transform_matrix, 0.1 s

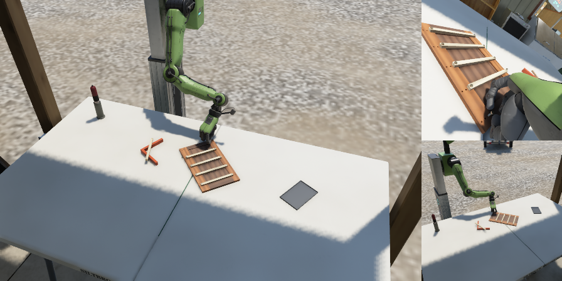R 357 -529 15, 0 -1 -100, -37 -93 1, 0, tips 9 37 106, 26 55 107, 7 44 76, -10 41 67. Base. Camera 821 -1827 1197, -25 72 -65, 95 33 -1
matrix: 0.930 -0.367 -0.003 0.357 -0.367 -0.930 -0.012 -0.529 0.001 0.012 -1.000 0.015; gripper: 0.000; thumb: 0.009 0.037 0.106; index: 0.026 0.055 0.107; middle: 0.007 0.044 0.076; ring: -0.010 0.041 0.067
base: 0.000 0.000 0.000

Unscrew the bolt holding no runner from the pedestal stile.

matrix: 0.930 -0.367 -0.002 0.358 -0.367 -0.930 -0.011 -0.529 0.002 0.011 -1.000 0.016; gripper: 0.002; thumb: 0.015 0.034 0.106; index: 0.021 0.059 0.108; ring: -0.010 0.041 0.066
